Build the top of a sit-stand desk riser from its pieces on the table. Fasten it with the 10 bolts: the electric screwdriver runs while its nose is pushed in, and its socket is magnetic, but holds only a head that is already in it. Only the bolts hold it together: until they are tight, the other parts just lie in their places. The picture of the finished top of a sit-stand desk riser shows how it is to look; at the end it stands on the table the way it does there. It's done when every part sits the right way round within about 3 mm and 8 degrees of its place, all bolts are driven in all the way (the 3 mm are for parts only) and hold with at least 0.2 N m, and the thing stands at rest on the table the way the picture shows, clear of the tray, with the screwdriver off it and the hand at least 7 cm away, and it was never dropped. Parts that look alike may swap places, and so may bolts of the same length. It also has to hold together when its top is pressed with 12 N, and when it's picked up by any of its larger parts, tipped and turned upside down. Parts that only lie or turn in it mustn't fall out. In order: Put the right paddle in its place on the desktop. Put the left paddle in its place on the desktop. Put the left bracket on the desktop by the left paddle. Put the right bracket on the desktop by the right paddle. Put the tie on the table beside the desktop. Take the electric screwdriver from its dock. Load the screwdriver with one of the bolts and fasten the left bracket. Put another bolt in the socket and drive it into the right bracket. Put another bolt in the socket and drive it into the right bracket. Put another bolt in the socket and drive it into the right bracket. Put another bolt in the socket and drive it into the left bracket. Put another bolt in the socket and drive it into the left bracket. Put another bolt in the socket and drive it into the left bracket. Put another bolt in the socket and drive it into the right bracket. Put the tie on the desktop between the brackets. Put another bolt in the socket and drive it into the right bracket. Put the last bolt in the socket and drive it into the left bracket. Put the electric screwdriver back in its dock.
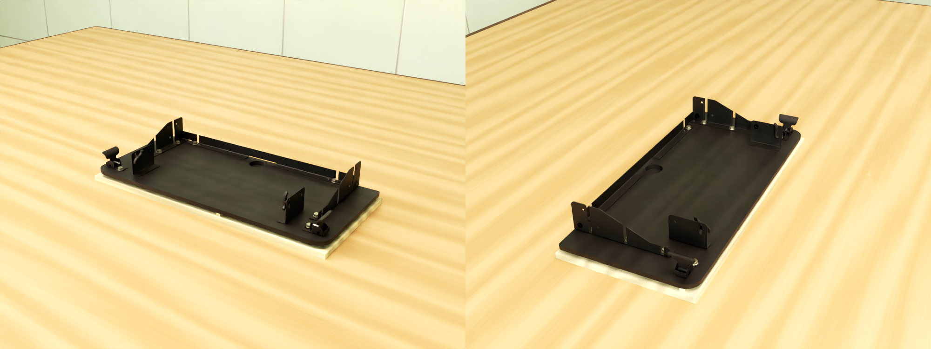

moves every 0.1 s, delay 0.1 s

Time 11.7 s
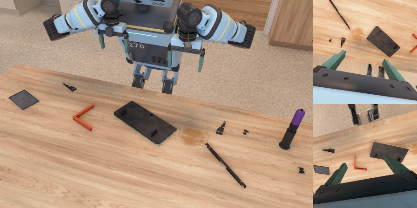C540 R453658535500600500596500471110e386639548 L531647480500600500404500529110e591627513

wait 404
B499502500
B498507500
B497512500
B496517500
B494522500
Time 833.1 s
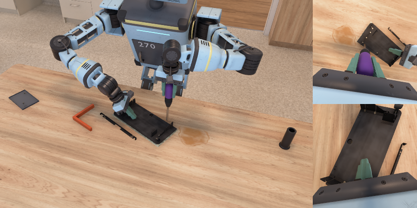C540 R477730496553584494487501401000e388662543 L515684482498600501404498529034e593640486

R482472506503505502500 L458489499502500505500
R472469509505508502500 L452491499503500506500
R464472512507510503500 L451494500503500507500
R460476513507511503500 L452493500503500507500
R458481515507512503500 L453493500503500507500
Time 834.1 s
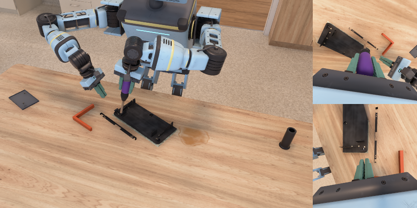C540 R438707509541591494451517415002e368645569 L469677481479597511407476528034e557638482

R452492515506513505500 L494499500
R452494517506513505500e492494533 L497499500
R452496517506514504503 L498499501
R453497516506514504500
R453499515506514504503
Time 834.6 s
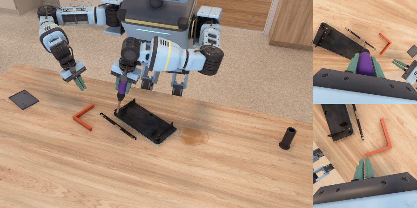C540 R411703518533594495429522433005e363642588 L466678481477597511407475528034e554639483

R453500515505514505500 L499498500
R452502516505514505500
R452504517504513505500
R453505517504514505503
R454506517504514505500
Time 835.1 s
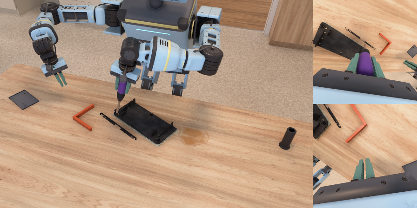C540 R385704526524597496412520456009e361644603 L466678481477597511407475528034e554639483

R453507516504514505500
R453508516503514505500
R454510516503514505500
R455512517503514504500
R455514517502514505500
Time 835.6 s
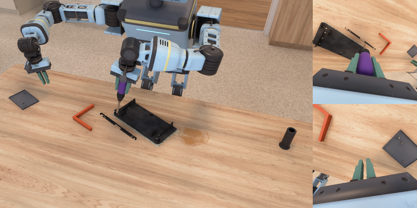C540 R359709535515599498403514483009e362645612 L466678481477597511407475528034e554639483

R455516516502514505500
R455518516502514505500
R457519515502513505500
R459521513501512505500
R462525512501512504500
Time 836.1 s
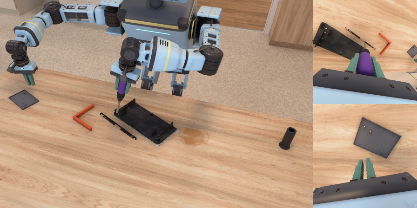C540 R334718544506600499401506509009e362646613 L466678481477597511407475528034e554639483

R468525511501510504500
R476520507500507503500e499501490
R485514504500505502500 Le500504499
R493506501e499500496
hold
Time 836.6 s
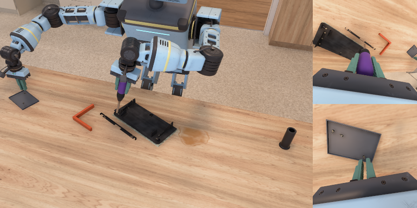C540 R321730548501600500403501524009e362649608 L466678481477597512407475528034e554639482

L500496500500500501500
hold
hold
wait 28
R500501499
R501503496
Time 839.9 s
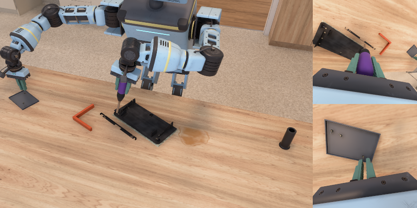C540 R321729548501600499403501524009e362648608 L466678481477597512407474528034e554639482

R501505492
R501506490
R501506491
R500506495
R500506499
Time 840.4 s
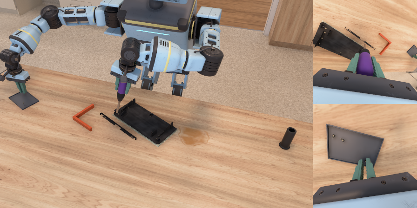C540 R321732544501600499403501524009e361649604 L466678481477597512407474528034e554639482

R500506500
R500505500
R500503500
R500502500
hold
